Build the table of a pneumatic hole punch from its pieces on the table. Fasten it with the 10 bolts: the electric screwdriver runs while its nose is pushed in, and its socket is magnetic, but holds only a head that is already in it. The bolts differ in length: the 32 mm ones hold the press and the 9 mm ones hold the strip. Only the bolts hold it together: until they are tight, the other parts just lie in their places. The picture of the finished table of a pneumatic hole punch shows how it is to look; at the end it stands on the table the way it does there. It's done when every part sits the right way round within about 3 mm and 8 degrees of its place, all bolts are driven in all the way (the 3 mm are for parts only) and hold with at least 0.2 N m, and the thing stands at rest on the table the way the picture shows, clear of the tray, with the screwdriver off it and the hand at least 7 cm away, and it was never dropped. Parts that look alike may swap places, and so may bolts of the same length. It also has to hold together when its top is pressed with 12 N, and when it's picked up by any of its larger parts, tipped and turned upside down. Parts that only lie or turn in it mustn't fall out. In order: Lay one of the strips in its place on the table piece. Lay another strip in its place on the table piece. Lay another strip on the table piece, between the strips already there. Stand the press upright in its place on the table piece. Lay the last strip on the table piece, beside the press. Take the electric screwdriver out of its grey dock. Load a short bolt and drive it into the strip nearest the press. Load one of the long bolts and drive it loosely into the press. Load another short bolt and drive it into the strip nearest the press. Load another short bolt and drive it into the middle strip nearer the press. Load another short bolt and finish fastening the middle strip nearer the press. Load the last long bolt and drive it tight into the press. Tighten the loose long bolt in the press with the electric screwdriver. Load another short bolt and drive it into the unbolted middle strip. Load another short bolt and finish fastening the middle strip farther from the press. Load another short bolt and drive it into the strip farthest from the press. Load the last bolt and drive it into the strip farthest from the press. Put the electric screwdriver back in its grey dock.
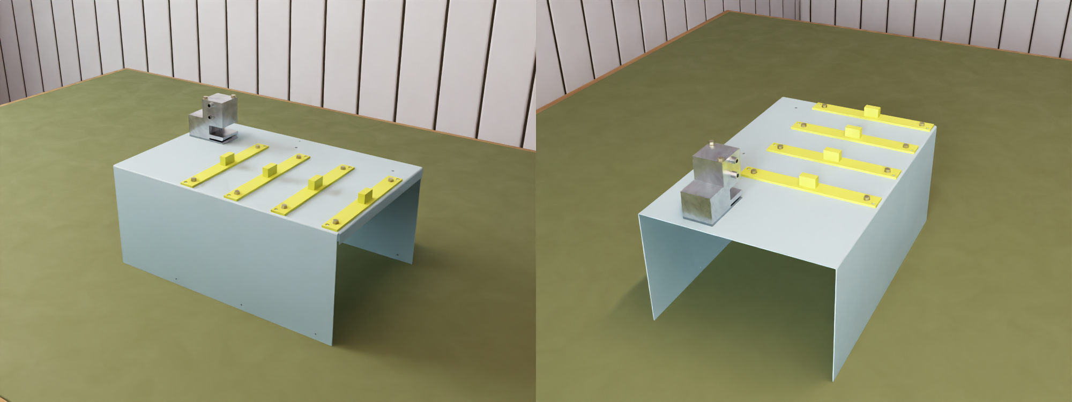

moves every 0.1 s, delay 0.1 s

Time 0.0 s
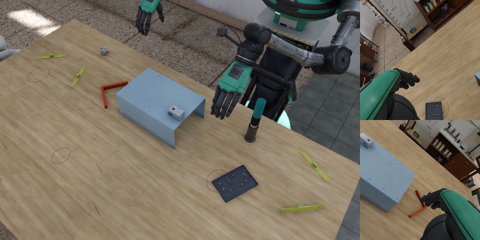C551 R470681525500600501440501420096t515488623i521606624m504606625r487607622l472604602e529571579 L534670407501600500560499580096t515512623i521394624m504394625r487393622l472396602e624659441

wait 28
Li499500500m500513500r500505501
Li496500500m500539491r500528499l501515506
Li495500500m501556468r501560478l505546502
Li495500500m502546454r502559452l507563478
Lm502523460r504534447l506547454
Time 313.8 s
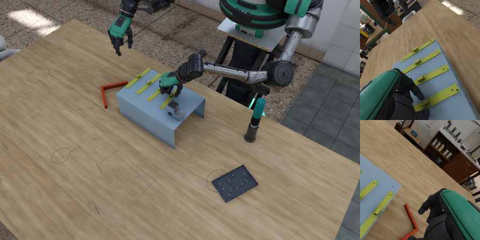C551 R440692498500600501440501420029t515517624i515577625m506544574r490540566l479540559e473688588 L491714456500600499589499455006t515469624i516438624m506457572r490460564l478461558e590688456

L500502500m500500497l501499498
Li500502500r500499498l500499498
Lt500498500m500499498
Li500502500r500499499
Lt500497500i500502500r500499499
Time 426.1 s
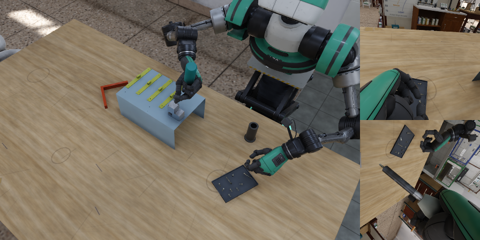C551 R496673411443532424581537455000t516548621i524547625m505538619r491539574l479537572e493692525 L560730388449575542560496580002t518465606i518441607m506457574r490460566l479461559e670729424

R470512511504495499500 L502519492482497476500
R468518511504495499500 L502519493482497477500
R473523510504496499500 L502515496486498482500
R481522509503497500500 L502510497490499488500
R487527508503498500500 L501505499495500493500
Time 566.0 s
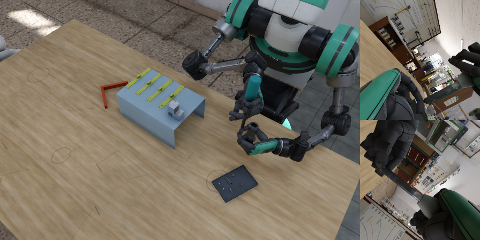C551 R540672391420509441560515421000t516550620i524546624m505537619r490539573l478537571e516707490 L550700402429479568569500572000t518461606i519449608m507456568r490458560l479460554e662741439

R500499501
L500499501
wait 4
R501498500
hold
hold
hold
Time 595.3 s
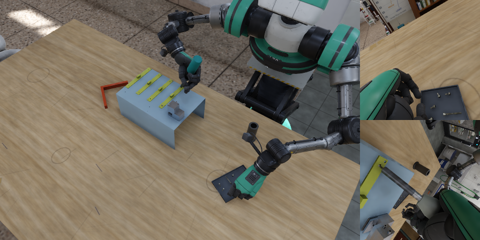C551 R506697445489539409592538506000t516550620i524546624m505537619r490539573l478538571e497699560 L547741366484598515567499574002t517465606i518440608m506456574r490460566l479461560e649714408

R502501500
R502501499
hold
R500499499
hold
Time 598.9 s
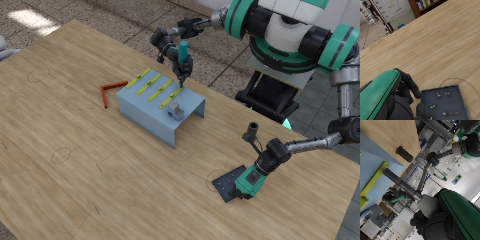C551 R501692452495511401599517497000t516550620i524546624m505537619r490539573l478537571e509714568 L547741366484598515567499574002t517465606i518440608m506456574r490460566l479461560e650713408

hold
hold
R500503500
hold
hold
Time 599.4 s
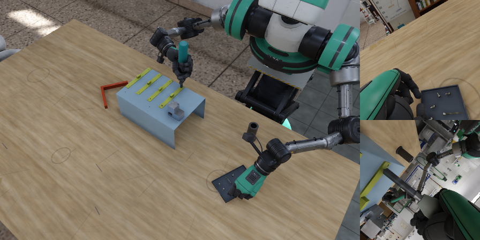C551 R501692452495511401599517497000t516550620i524546624m505537619r490539573l478537571e509714568 L547741366484598515567500574002t517465606i518440608m506456574r490460566l479461560e649713408

hold
hold
hold
R500503501
hold
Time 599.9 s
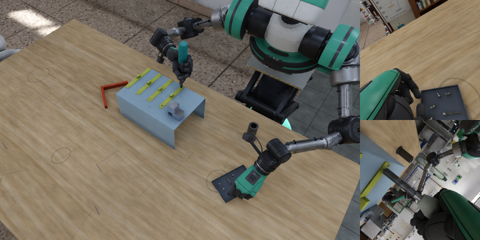C551 R501692452495511401599517497000t516550620i524546624m505537619r490539573l478537571e509714568 L547741366484598515567500574002t517465606i518440608m506456574r490460566l479461560e649713408

hold
hold
R500503500
hold
hold
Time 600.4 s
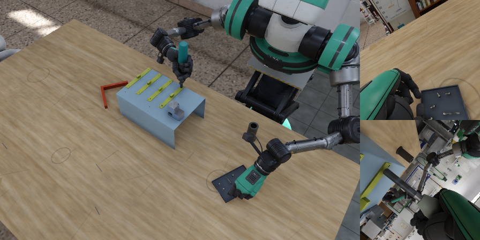C551 R501692452495511401599517497000t516550620i524546624m505537619r490539573l478537571e509715568 L547741366484598515567500574002t517465606i518440608m506456574r490460566l479461560e649713408

hold
hold
R501503500
hold
R500503501
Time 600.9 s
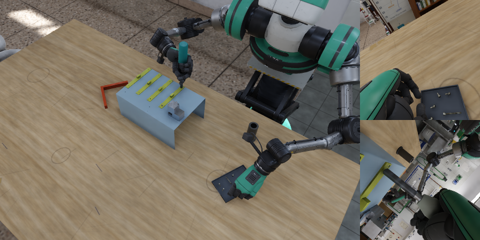C551 R501692452495511401599517497000t516550620i524546624m505537619r490539573l478538571e509715568 L547741366484598515567500574002t517465606i518440608m506456574r490460566l479461560e649713408

hold
hold
R500503500
hold
hold
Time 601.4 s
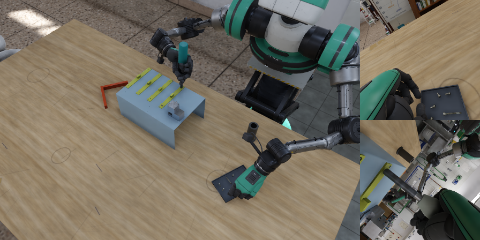C551 R501693452495511401599517497000t516550620i524546624m505537619r490539573l478537571e509715568 L547741366484598515567500574002t517465606i518440608m506456574r490460566l479461560e649713408

hold
hold
hold
hold
Re539573428
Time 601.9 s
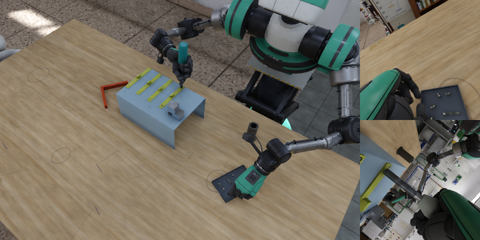C551 R501693452495511401599517497000t516550620i524546624m505537619r490539573l478538571e509715568 L547741366484598515567500574002t517465606i518440608m506456574r490460566l479461560e649713408

hold
R500502498
R500499498
R500495501
R501492501
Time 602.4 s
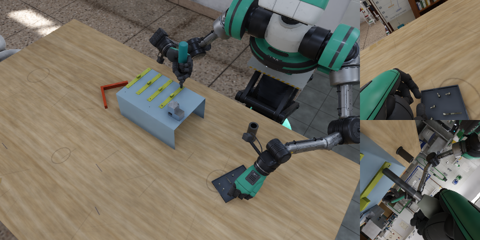C551 R501692452495511401599517497000t516550620i524546624m505537619r490539573l478538571e517732550 L547741366484598515567499574002t517465606i518440608m506456574r490460566l479461560e649713408

R501489501
R501486501
R501490501
hold
R500498500
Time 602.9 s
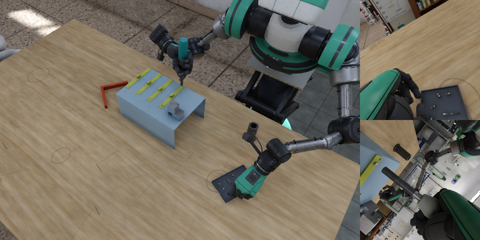C551 R501688452495510401599517497000t516550620i524546624m505537619r490539573l478538571e516731548 L547741366484598515567500574002t517465606i518440608m506456574r490460566l479461560e649713408

hold
hold
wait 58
L500500500
L499504501
L498510503
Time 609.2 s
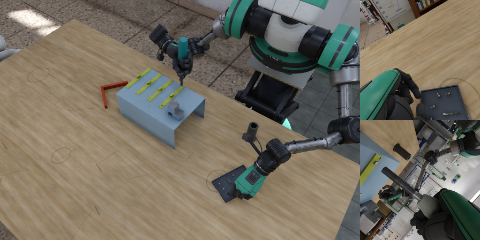C551 R501688452495510401599516497000t516550620i524546624m505537619r490539573l478538571e515731548 L547741366484598515567499574002t517465606i518440608m506456574r490460566l479461560e649713408

L497517505
L496521506500499500500
L496520505
L498516503
L500508500
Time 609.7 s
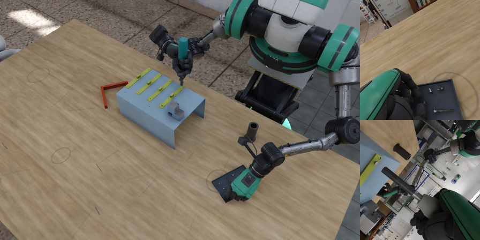C551 R501688452495510401599516497000t516550620i524546624m505537619r490539573l478538571e515731548 L545751368484598515566499575002t517465606i518440608m506456574r490460566l479461560e649717410

hold
hold
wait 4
L500501500
L500502500
L501503500
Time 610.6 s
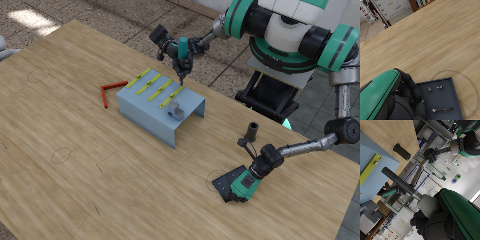C551 R501688452495510401599516497000t516550620i524546624m505537619r490539573l478538571e515731548 L545752368484598515566499575002t517465606i518440608m506456574r490460566l479461560e649717411

L501503500
L501503500
L500499500
hold
L500499500
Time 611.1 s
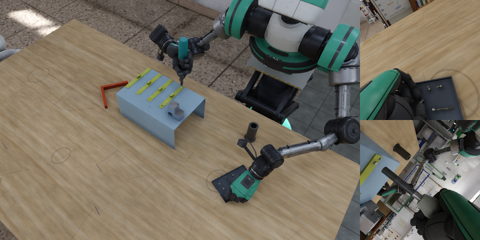C551 R501688452495510401599516497000t516550620i524546624m505537619r490539573l478538571e515731548 L545753368484598515566499575002t518465606i518440608m506456574r490460566l479461560e649718411

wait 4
L501500500
L501502501
L501503501t500497500i500504500
Lt500496500i500505500
hold
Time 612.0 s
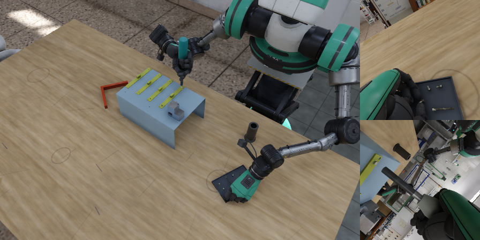C551 R501688452495510401599516497000t516550620i524546624m505537619r490539573l478538571e515731548 L546753368484598515566500575000t518464606i518442608m506456574r490460566l479461560e649718411

L500503500i501505501
Lt500499501
Lt500499501i501504500
Lt500500499
Lt500497498i500504498m500500497r500499498l501499498
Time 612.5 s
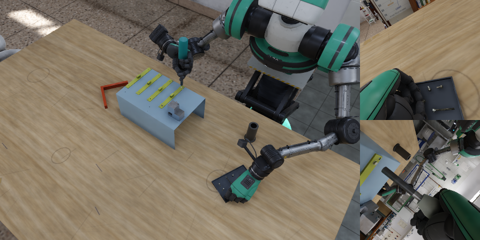C551 R501688452495510401599516497000t516550620i524546624m505537619r490539573l478538571e515731548 L545753368484598515566500575000t518461606i520448608m506456574r490460566l479461560e649718411

Lr500500497
Lm500500497l501500497
L501500501m500500497r500500497l500500497
L501497500t500498499i500503499m500500497r500500497
L501492500t500498500i500502499m500500497l500500498
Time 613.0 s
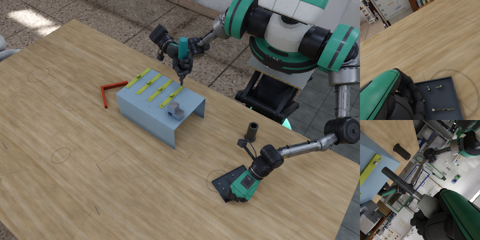C551 R501688452495510401599516497000t516550620i524546624m505537619r490539573l478538571e515731548 L545753368484598515566499575000t518461606i519448608m506456570r491460562l479461556e649718411

L500488500m500500497r499499498l500499498
L500488500
L501489501m500500499
L501492501r500499500
hold
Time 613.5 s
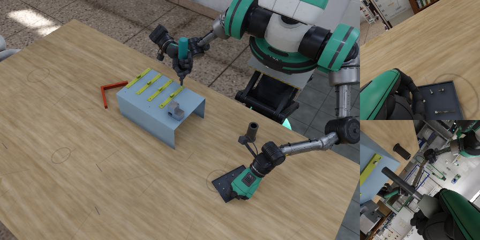C551 R501688452495510401599516497000t516550620i524546624m505537619r490539573l478538571e515731548 L546748368484598515566499575000t518461606i519448608m507456567r490459559l479460554e649717410

hold
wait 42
R502498498 L501497501501500501500
R506496493501502500500 L502493504503499503500
R513492484501504500500 L506488509506498507500
R520488475501505500500 L511483515509497511500
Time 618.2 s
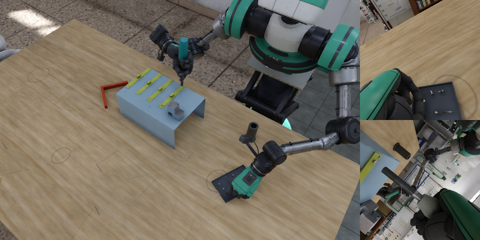C551 R502687451494510401599516496000t516550620i524546624m505537619r490539573l478538571e515731548 L546746369482597517566499575000t518461606i519448608m507456567r490459560l479460554e650716410

R525485468500507500500 L517477520512496514500
R528483462500509500500 L522472523514496517500
R529482460500509500500 L525470525515496519500
R529481461500510500500 L525472526515496520500
R527481463500510500500 L521474526515497520500
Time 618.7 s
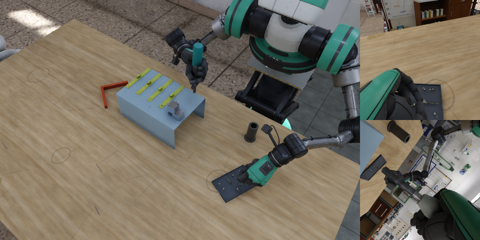C551 R513680433482510402597516483000t516550620i524546624m505537619r490539573l478538571e511728539 L554734379457584533561499580000t518461606i519448608m507456567r490458560l479460554e666720414

R526482464500509500500e496490463 L515474525514498520500e532504517
R523484467500509500500 L510474522514500520500
R521487472500508500500 L507474519514501520500
R519488473500509500500 L502476517515501520500
R521486469500510500500 L496477515515502520500
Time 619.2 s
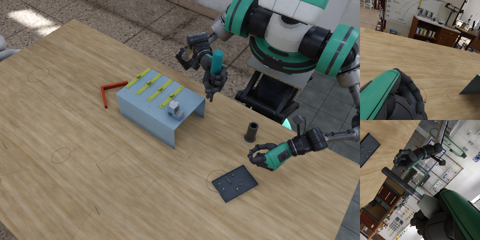C551 R525672415466510407593516468000t516550620i524546624m505537619r490539573l478538571e508722521 L560719392432554550558499581000t518461606i519448608m507456567r490458560l479460554e681723423

R523486466500512500500e513490455 L491480513514503520500t500498499i501503498
R522488468501512500500 L488482510514503520500
R521489471501514500500 L486484509515504520500
R521488471500517500500 L484483509515505520500
R520490473500519500500e518482464 L485484509514505518500
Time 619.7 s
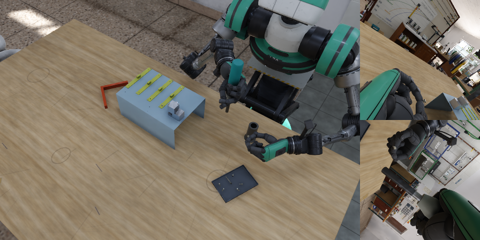C551 R533667400450511414586517452000t516550620i524546624m505537619r490539573l478538571e514717501 L557708398423517561562499579000t518461606i520448608m507456567r490458560l479460554e676733431

R517495478500519500500e512479471 L488486508512505516500
R512502486500515500500e504482483 L492490506510504512500
R507509494500508500500e495489496 L495494505507503508500
R502509499500503500500e492494504 L498496503504501504500
R500505501
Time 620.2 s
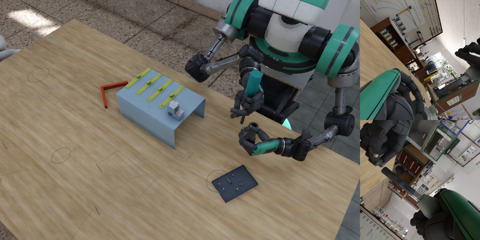C551 R540667389427510433568517429000t516550620i524546624m505537619r490539573l478538571e519708488 L551699402429481567569500573000t518461606i520449608m507456567r490458560l479460554e664740438

hold
hold
hold
hold
R500499501500500499500
hold
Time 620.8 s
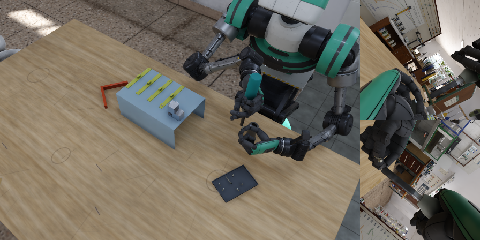C551 R540668389426509433568517428000t516550620i524546624m505537619r490539573l478538571e517708490 L551699402429479567569500573000t518461606i520449608m507456567r490458560l479460554e663741438

hold
R500498500501500499500
hold
hold
R501499501
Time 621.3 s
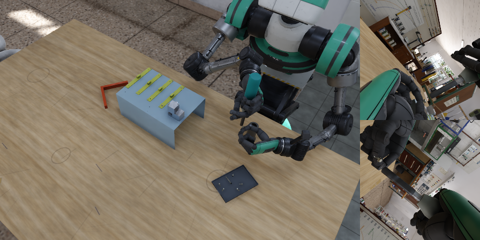C551 R540668389426510433568516428000t516550620i524546624m505537619r490539573l478538571e517708490 L551699402429479567569500573000t518461606i520449608m507456567r490458560l479460554e663741438

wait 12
Li500502499
hold
hold
hold
hold
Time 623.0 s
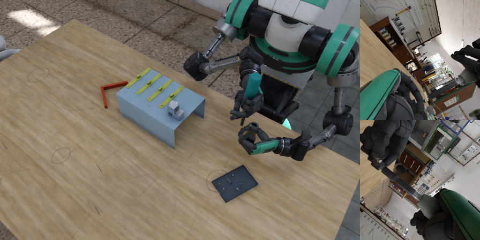C551 R540668389426510433568516428000t516550620i524546624m505537619r490539573l478538571e518708489 L551699402429479567569500573000t517461606i519448608m507456567r490458560l479460554e663741438

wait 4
R501500501500502499500e498497499
R502502501500503499500e497495499
R503504501500504499500e497495499
R503505501501504499500
R502504501501503499500e499497499 L500499501
hold
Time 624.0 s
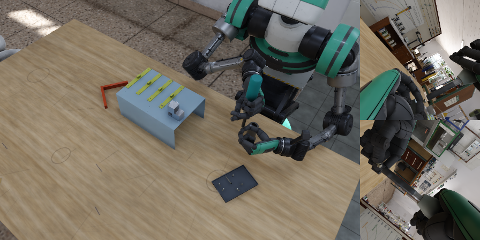C551 R541670389423510437564516425000t516550620i524546624m505537619r490539573l478538571e517706489 L551699402429479567569500573000t517461606i519448608m507456567r490458560l479460554e663741438

R500500501
hold
R501501501 Lt501497499
hold
R502500501501498500500
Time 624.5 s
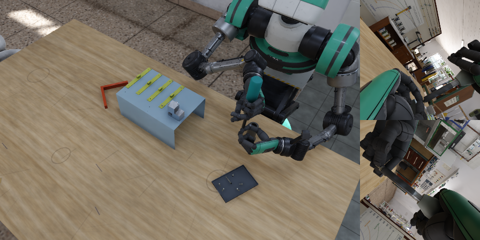C551 R541671389423510438563515424000t516550620i524546624m505537619r490539573l478538571e516706489 L551699402429479567569500573000t517461606i519448608m507456567r490458560l479460554e663741438

R502500500500496500500
R500500501500500499500
R498500503500507499500
R500500503
R503500501501500500500
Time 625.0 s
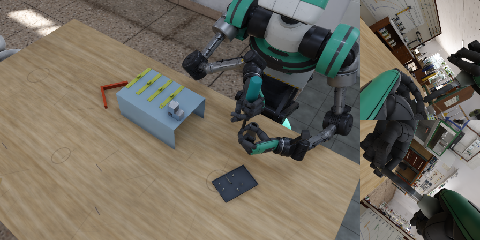C551 R541671390422510439562515423000t516550620i524546624m505537619r490539573l478538571e517706489 L551699402429479567569499573000t518461606i519448608m507456567r490458560l479460554e663741438

R503500500501497500500
R501500501
R501500501500499499500
R501500501
hold
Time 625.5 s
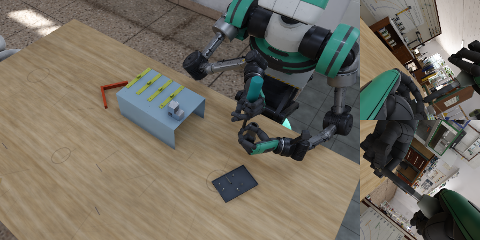C551 R542672390422511438563516424000t516550620i524546624m505537619r490539573l478538571e517706489 L551699402429479567569500573000t517461606i519448608m507456567r490458560l479460554e663741439

hold
hold
R500499501
hold
R500498501
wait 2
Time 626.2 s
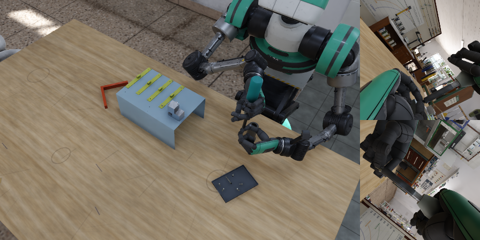C551 R541671390422511438563515424000t516550620i524546624m505537619r490539573l478538571e517706489 L551699402429479567569500573000t517461606i519448608m507456567r490458560l479460554e663741438

hold
hold
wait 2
R500498501
R499498501
hold
